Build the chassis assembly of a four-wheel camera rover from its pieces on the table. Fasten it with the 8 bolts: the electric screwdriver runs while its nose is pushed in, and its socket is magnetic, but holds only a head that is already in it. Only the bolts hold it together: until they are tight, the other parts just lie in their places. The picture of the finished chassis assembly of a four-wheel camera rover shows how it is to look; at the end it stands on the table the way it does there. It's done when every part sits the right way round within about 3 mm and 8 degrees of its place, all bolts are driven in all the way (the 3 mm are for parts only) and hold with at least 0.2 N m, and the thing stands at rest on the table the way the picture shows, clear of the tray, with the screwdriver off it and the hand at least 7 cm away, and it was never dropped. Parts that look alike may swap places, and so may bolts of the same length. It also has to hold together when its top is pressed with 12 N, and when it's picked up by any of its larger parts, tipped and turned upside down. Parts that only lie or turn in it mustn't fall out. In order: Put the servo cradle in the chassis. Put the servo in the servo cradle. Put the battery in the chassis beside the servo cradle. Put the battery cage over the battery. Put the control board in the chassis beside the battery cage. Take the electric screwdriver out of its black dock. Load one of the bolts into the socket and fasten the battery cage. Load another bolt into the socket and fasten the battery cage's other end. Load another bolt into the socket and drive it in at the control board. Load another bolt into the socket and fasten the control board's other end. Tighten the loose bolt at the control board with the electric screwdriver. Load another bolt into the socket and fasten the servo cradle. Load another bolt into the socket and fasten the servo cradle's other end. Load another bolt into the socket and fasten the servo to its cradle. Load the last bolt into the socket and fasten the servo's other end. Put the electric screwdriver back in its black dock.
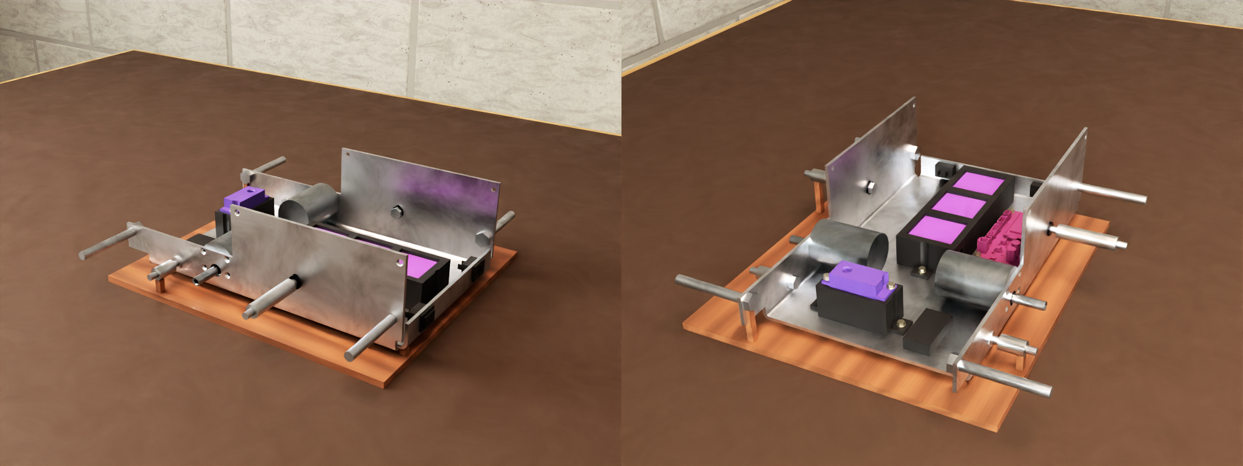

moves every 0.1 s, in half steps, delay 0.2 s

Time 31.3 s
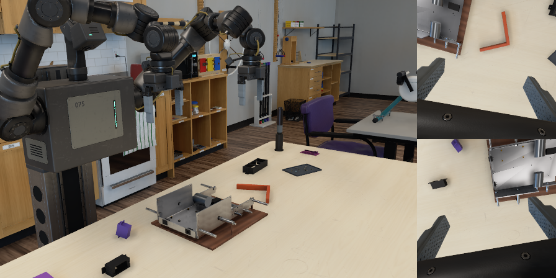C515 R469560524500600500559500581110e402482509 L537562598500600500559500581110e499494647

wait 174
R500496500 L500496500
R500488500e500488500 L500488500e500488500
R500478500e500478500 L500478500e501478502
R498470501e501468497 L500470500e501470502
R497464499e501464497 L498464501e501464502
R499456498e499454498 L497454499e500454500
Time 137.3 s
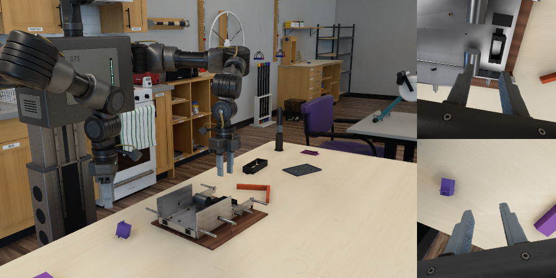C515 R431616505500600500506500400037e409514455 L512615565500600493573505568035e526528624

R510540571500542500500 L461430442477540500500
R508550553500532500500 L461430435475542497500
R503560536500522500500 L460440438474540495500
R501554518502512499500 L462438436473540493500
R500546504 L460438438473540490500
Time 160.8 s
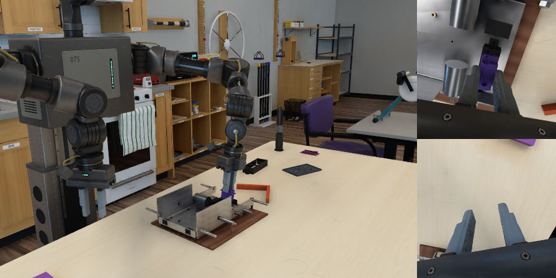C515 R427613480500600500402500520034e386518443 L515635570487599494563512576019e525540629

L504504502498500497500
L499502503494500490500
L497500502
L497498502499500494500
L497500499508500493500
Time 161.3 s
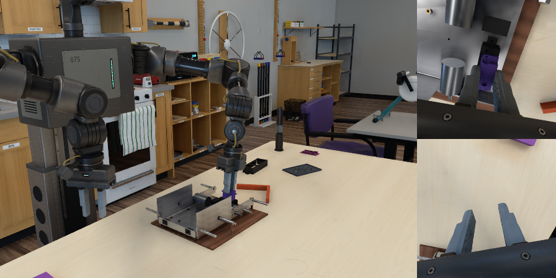C515 R427613479499600500402499520034e386518443 L516636571492599492564512576019e525540631

L495502496514500489500
L497502495514500489500e497490448
L498506497509500492500
L499508498
L499510498
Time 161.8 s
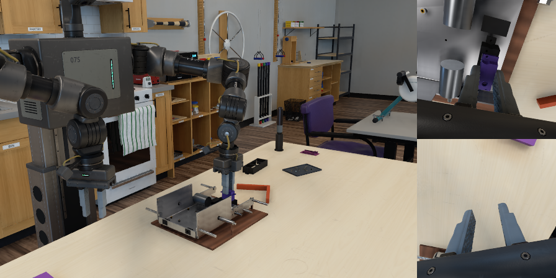C515 R427613479500600500402499521034e386518443 L515636570499600500564501577019e525539624

L500510500
L500510500
L497510499
L497510499
L498510501
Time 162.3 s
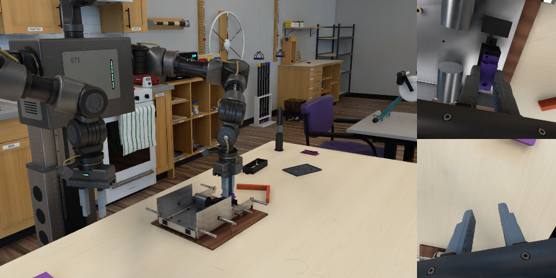C515 R427613480500600500402500520034e386518443 L515639570500600501564500577019e524541622

L499512503
hold
L500504500
L500502500500500500500
hold
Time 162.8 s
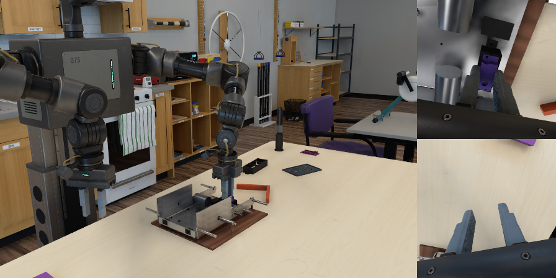C515 R427613479500600500402499520034e386518443 L515641570500600500564500577019e524542622

hold
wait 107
L500502500500500500514
L500502500500500500511
hold
hold
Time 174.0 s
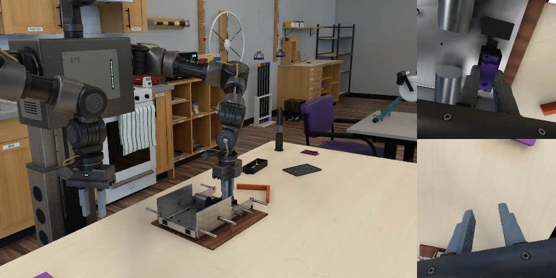C515 R427613479500600500402500520034e386518443 L515641570500600500564500577020e524543622

R496502498500496500531 L500492500
R491506493500490500500 L500480500
R485512483500480500500 L500462500
R480516475500472500500 L500442500
R473522467500464500500 L503428512
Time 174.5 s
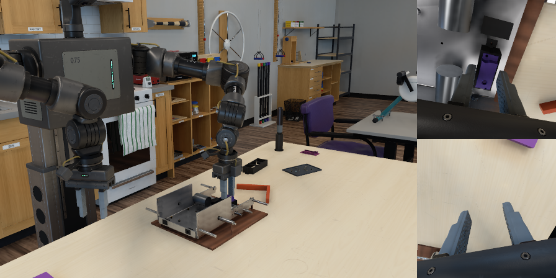C515 R426614479499600500401499517052e385519443 L515640570500600500564500577030e524542622

R466530462500454500500 L506420529
R461534458502450499500 L510430552e508444556
R458536457502448499500 L516446574e505438571
R458536457499446498500 L520464588
R459538459499446498500 L521480594
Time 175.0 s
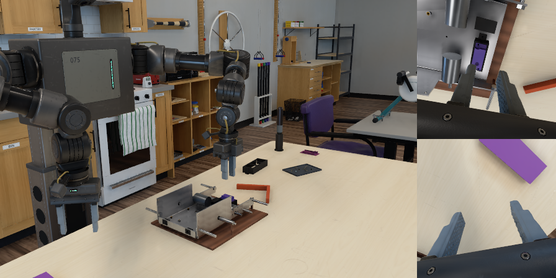C515 R419620470499600501402499481065e374523439 L516622576500600500564500577030e526530631

R463538457500448500500 L522484596
R465540460500452500500 L522488592e484486591
R471542466500460500500e470520497 L519490582
R473546474500468500500 L514490571
R485542483499478498500 L513488560
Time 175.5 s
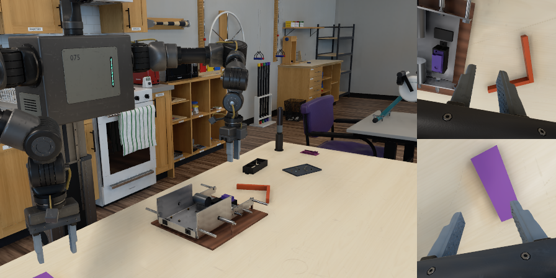C515 R408631459500600500421500438065e361528438 L522616600500600500564500577030e525523655

R493540492499490498500 L510492552e486490546
R498534497 L507496540
R499524498500500500500 L505498525
R498516501 L502500515
L501496506
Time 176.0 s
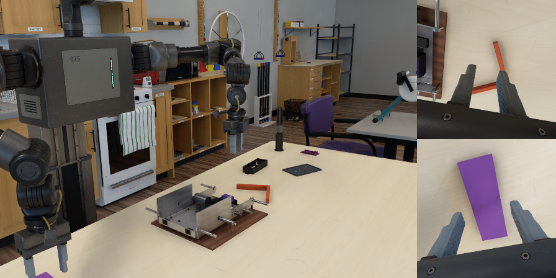C515 R405641455500600500433500426065e360532438 L525613615500600500564500577030e521521671

hold
hold
R500500500
hold
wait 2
L500500500
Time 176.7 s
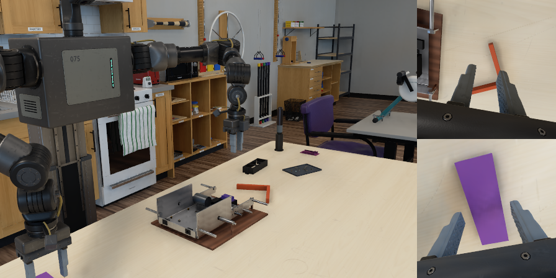C515 R404643455500600500433500426065e360534438 L526613617500600500564500577030e520521673

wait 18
R500508500
R500520500
R500528500
R500530500
R501526502
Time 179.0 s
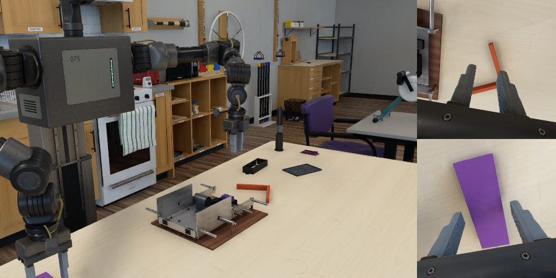C515 R404646455500600500433500426065e361535438 L526613617500600500564500577030e520521673

R499520503
R501510502
R500504500
hold
R500500500500500500460
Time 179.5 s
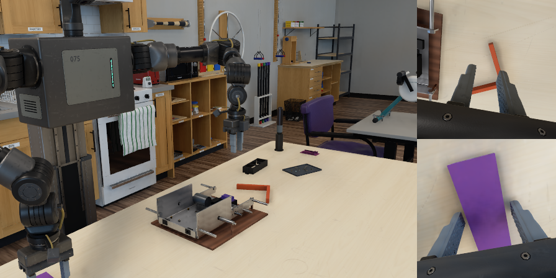C515 R405651455500600500433500426065e363539439 L526613617500600500564500577030e520521673

R500500500500500500460
R500500500500500500460
R498500501500500500460
R498500501500500500490
R500500500500500500490
R500500500500500500490
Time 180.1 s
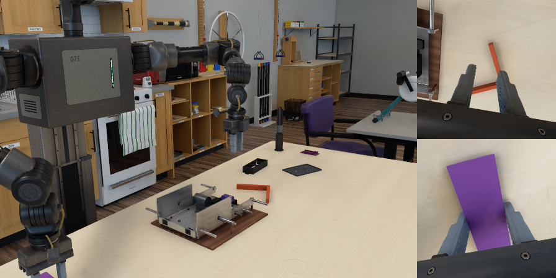C515 R405652455500600500433500426046e363539439 L526613617500600500564500577030e520521673

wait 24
R500496500
R500484500
R501468502
R501448502
R502430503
R508416509500504500500
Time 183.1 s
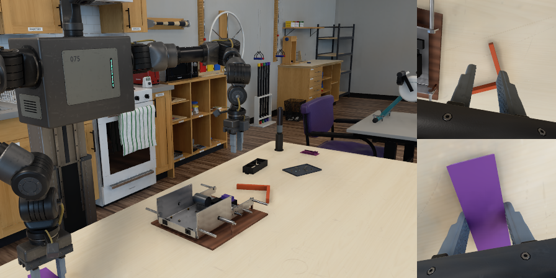C515 R405647455500600500433500426046e362537438 L526613617500600500564500577030e520521673

R515410517501508502500
R524410528501514502500
R534418541500520500500
R547440556500526500500e560464506
R558462566501530502500 Le500500500
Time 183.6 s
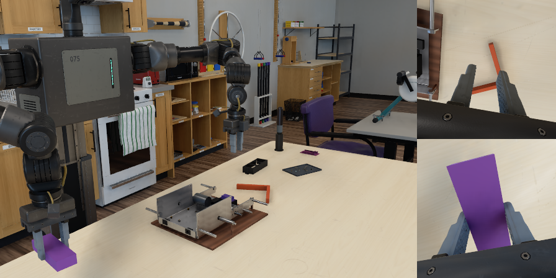C515 R408625460500600500427500431046e360526437 L526613617500600500564500577030e520521673

R565482570501534502500
R566496572500534500500e599500525
R566500572500534500500
R566498572500534500500
R566496575500534500500
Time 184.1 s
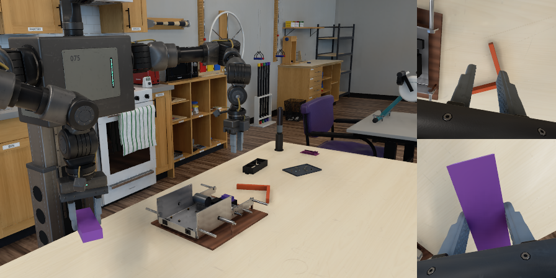C515 R425618477500600500411500455046e381521441 L526613617500600500564500577030e520522673

R566498575500536500500e591502548
R565498573500536500500 Le501496497
R564496569500534500500
R567496569499534498500
R563502570499534498500
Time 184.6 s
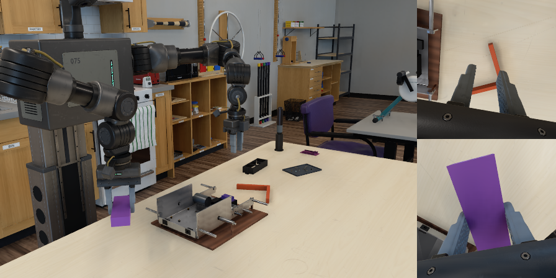C515 R443617497499600500401499487046e406522453 L526613617500600500564500577030e520523673

R565498570501534497500
R565498570502534499500e564494569
R564500569500536500500e564486576 Le500500500
R567498569500536500500
R564500569500534500500
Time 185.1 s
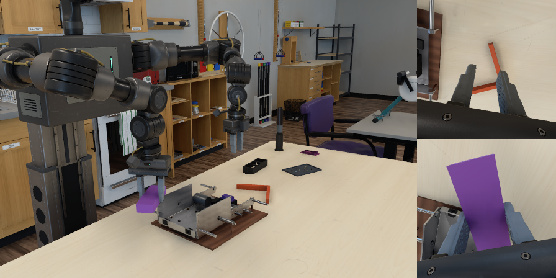C515 R460617515499600501402499519046e425523469 L526613617500600500564500577030e520521672

R566496568499534498500
R565504570499534498500
R567510569500534500500
R564522569500532500500
R555540560499528498500
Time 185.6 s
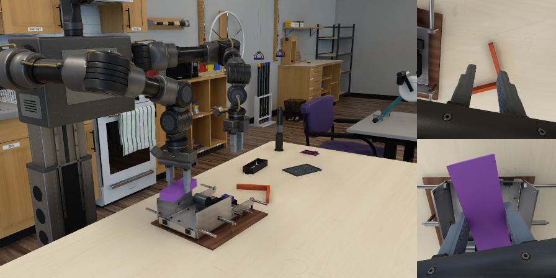C515 R478618534499600500413499549046e439525490 L526613617500600500564500577030e520521673

R536562541499520498500e518544566
R520576521501510497500 Le500500500
R509574507e499556526
R504562500
R499554498
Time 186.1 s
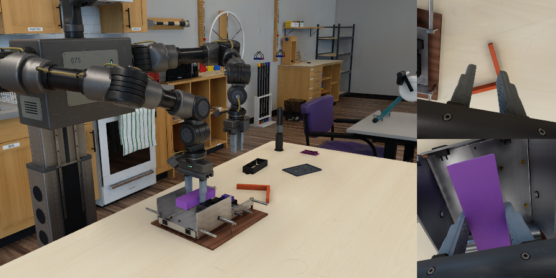C515 R489633545499600501424499565046e446536509 L526613617500600500564500577030e520522673

R499540498
R500528500
R497518499
hold
hold
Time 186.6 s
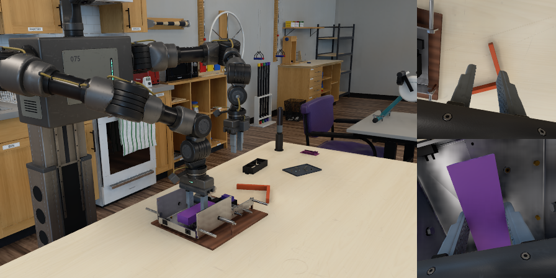C515 R490645545500600501423500564046e445546514 L526613617500600500564500577030e520521673

R500498500
hold
hold
hold
hold
hold
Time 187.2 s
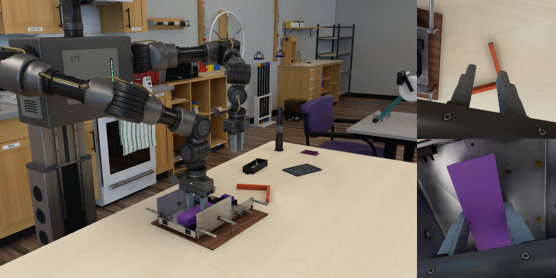C515 R489645545500600501423500564046e445547514 L526613617500600500564500577030e520521673

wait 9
R499500498498502501500
R499504498497502502500
R497506499
R497508499498502501500
R499508498
R499506498
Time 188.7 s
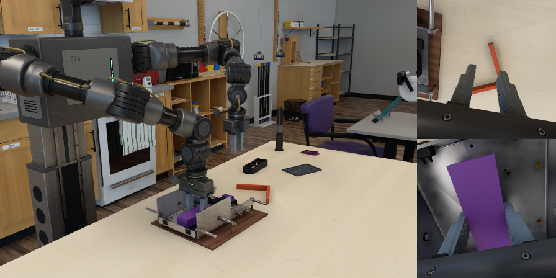C515 R489646545499600499424500565046e445547515 L526613617500600500564500577030e520521673

R499504498
hold
R499502498500500500500
hold
hold
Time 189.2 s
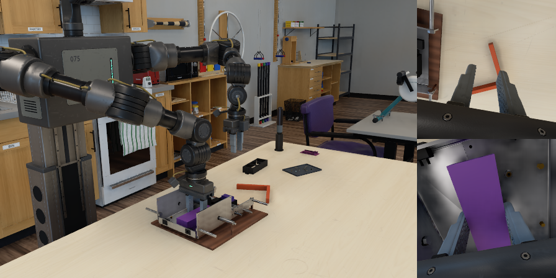C515 R489648545499600499424500565046e445548516 L526613617500600500564500577030e520521673

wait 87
R498502501498500501515
R498502501498500501512
hold
hold
R500500500
hold
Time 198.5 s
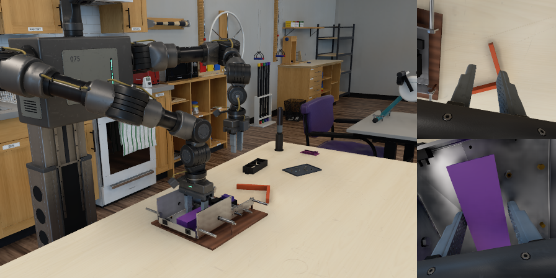C515 R489648545499600499424500565058e445549516 L526613617500600500564500577030e520521673

R499492498 L500500504500504500540
R500478500 L504500514500510500500
R500460500 L507502528500518500500
R498444501 L513504541500528500500
R495428496 L517504555500536500500
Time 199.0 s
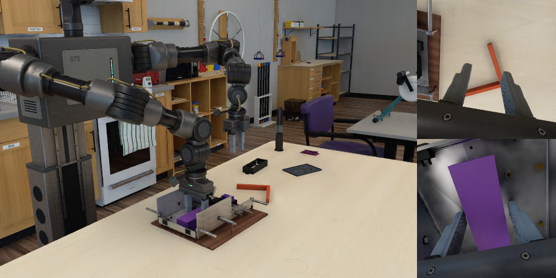C515 R489646545499600499424500565058e445547515 L526613618500600500567500574048e519522674

R489412490 L521504567500544500500
R477412474e495428445 L524504572500548500500
R462424455e486424429 L525506573500552500500e468504552
R447442439e474428418 L524506574502554499500
R436464429e465442414 L523502573501552497500e466504548
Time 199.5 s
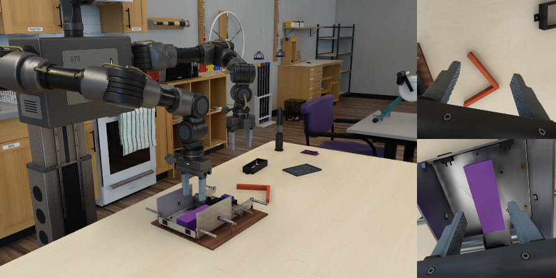C515 R487627542500600499424500565058e445534506 L531614633500600500588500547070e513523686

R429482424 L520504577500552500500
R429490424 L522502575500552500500
R427496425 L522510575502552499500
R428492422e440484415 L526510575501552497500
R425490421503500501500 L525518576502552499500e477504523
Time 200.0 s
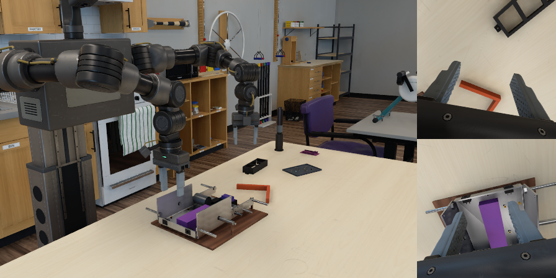C515 R472618526500600499424500565058e435521483 L537615652500600500600500505070e504525699

R427488425 L523530573500550500500
R430488425 L521546562500546500500
R429492421 L516564554502538499500
R431494423e422486439 L513568537501526497500
R429496428 L509568523501514497500e512516486
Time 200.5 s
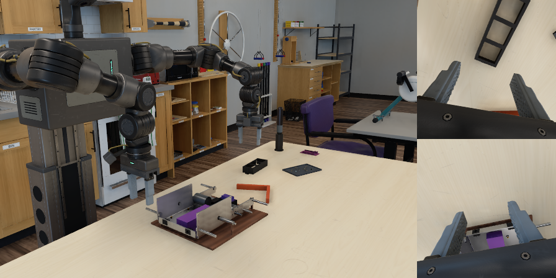C515 R451615504500600500424500565058e417518461 L544623673499600499590501456070e499527704

R437496437 L505558509499506498500
R447496446 L501548502500502500500
R459492455 L502534499
R466498462 L500526500
R474498471e466492486 L500516500
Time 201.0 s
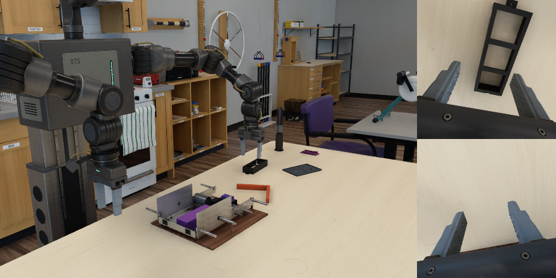C515 R435614488500600500424500565058e396516447 L546638679500600500583500444070e503531700

R482498481
R489500490
hold
hold
hold
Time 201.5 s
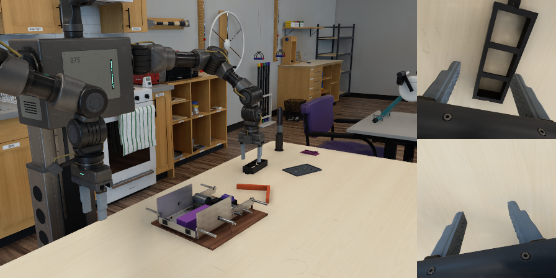C515 R427613479499600500424499565058e387515444 L546643679500600500583500444070e505531698

hold
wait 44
L503502501
L513506502
L520512502e511514487
L525520503
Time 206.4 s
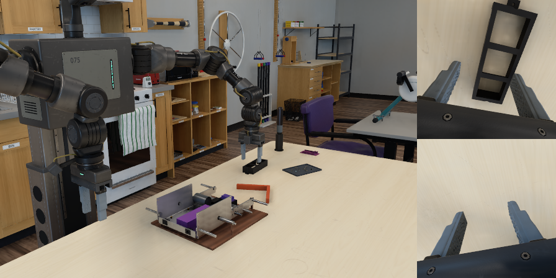C515 R427613479499600500424499565058e387515444 L547643679500600500583500444070e505531697

L520526502
R500498500 L512528500
L501524502
L498516501
L499510498
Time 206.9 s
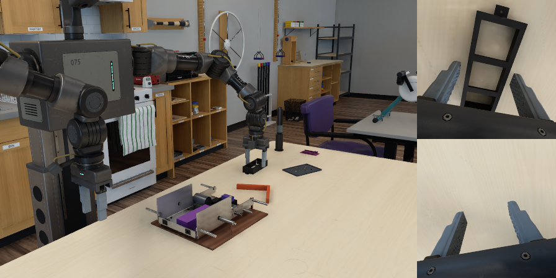C515 R427613479499600500424499565058e387515444 L552649679500600500583500444070e509535692

hold
L500500500
hold
L500500500499500498460
L500500500499502498460
L498500501500500500460
